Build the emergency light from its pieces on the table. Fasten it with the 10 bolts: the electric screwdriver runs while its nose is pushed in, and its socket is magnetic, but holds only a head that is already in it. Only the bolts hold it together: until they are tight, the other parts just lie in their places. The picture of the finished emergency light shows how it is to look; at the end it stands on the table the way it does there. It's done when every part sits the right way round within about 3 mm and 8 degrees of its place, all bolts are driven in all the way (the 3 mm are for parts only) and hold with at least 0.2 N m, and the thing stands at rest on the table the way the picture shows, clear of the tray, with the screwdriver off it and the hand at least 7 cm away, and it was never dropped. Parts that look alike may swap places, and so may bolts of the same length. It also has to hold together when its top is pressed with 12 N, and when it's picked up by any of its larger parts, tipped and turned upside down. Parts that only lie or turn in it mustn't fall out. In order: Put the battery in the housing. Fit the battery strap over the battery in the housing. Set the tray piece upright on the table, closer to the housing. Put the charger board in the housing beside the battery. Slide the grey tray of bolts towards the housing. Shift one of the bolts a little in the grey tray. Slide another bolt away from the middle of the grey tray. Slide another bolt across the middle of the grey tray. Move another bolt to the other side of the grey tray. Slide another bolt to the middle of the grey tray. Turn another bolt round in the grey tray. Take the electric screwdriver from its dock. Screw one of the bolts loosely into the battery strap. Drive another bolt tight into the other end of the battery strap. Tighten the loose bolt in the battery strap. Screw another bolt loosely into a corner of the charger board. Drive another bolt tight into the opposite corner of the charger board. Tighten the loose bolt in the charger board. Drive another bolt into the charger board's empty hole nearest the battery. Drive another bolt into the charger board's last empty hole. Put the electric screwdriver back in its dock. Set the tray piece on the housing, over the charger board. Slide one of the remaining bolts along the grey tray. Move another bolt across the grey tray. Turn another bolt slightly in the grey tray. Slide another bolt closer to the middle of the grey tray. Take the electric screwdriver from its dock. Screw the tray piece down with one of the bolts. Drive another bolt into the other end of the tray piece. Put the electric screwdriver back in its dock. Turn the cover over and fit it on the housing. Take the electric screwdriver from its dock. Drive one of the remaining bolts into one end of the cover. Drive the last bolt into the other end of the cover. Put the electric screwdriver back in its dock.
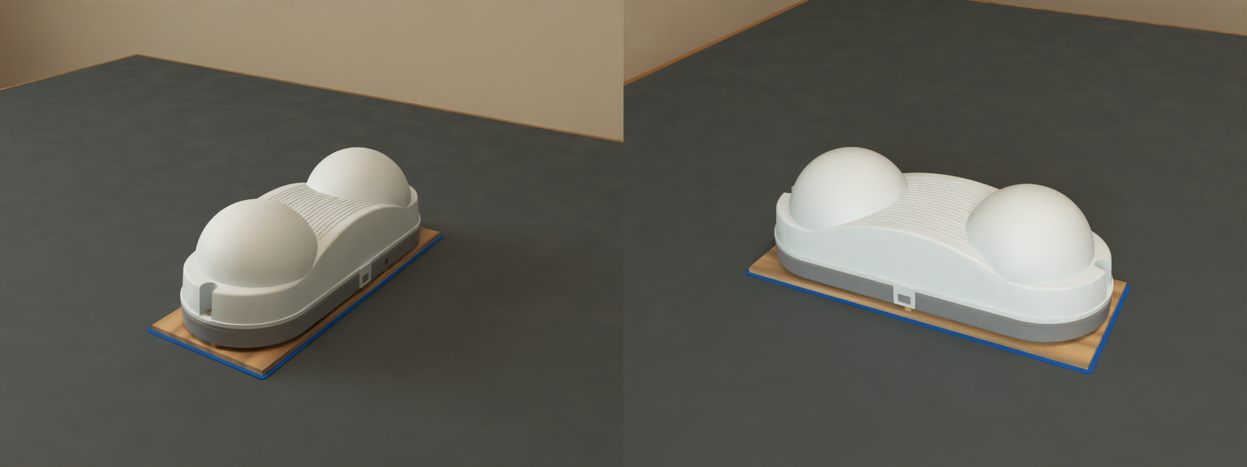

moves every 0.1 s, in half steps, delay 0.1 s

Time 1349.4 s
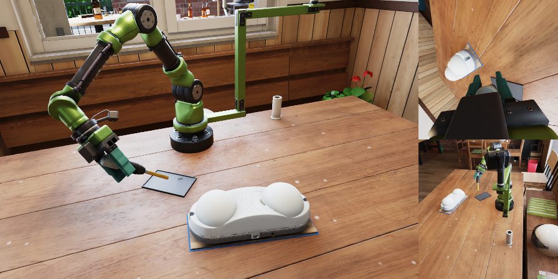C529 R441608402558579479428561533035e451520462

R470538566523536488500
R476540568523536488500e492504497
R484544566520532490500
R502544553514522493500e495508489
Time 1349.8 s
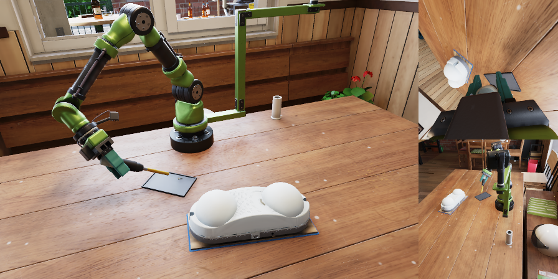C529 R434617416558578476448558562035e449521462

R512538537509514496500
R516530519e503508483
R514520506
hold
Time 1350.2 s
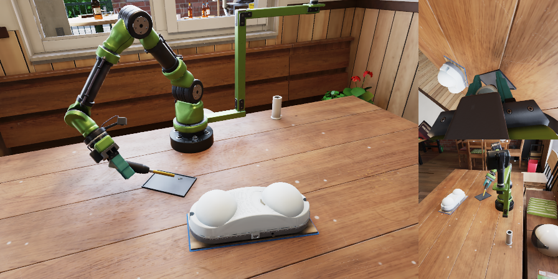C529 R436625424558577475458555572035e449523460

R502500499
hold
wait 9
R500500500501500497500
hold
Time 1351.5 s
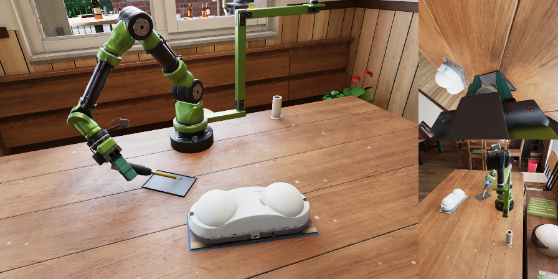C529 R437627425558577475457555572035e449523459

hold
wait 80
R501502502
R503506501
R507506501
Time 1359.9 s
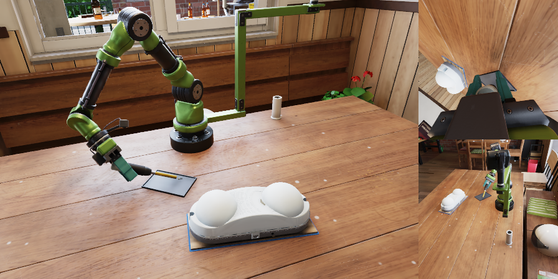C529 R437627425559577475458556572035e449523459

R509502500
R509498500
R510498502500502500500
R510498506500504500500
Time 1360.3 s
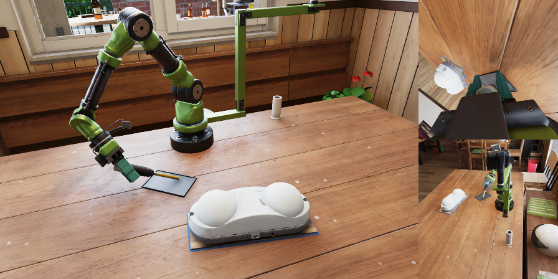C529 R439628425559577475458555572035e449523459

R512498510500506500500
R513500513500508500500
R512500516500512500500
R511500526500520500500
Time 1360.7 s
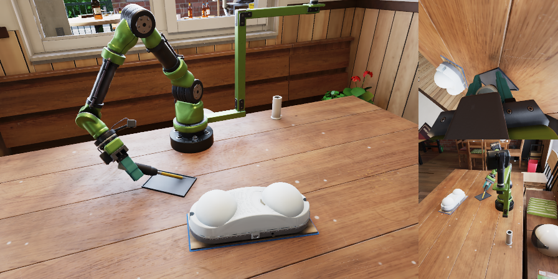C529 R441628427557577472461556574035e451521461

R510500533500528500500
R512500532500528500500
R512500530502524499500
R512500519502514499500
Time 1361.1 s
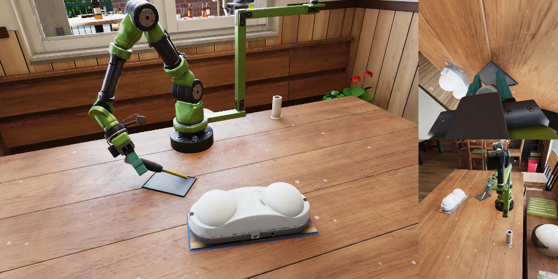C529 R444628433551577462476556579035e453518466

R512498505
R512498501500500500500
R509498500500500500500
R507500505504506500500
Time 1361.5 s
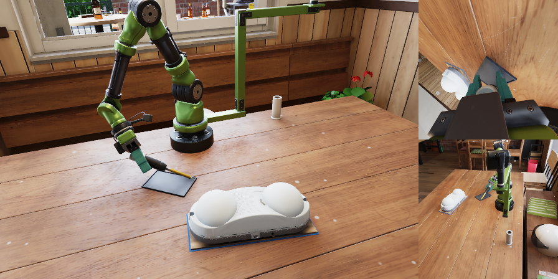C529 R446628435548577458481555581035e455516469

R506500513508514498500
R504500513514514497500
R504502509522514496500
R504502507530514494500
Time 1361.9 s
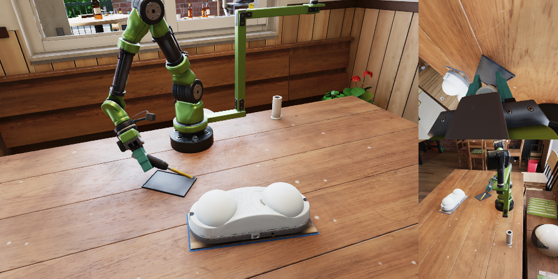C529 R447628437545579459488551585035e458514470

R504502507532514493500
R504502509535516494500
R504502509537516493500
R506502508534516492500
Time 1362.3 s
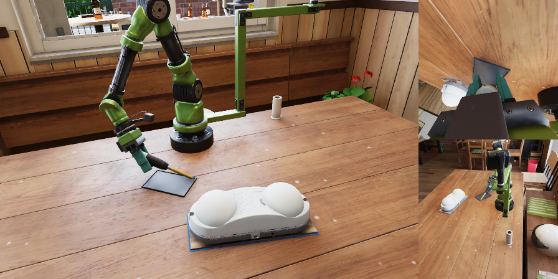C529 R447629439543586474500529596035e462514469

R504502509534516492500
R503502510535516494500
R503500510533514495500
R503500505523508497500
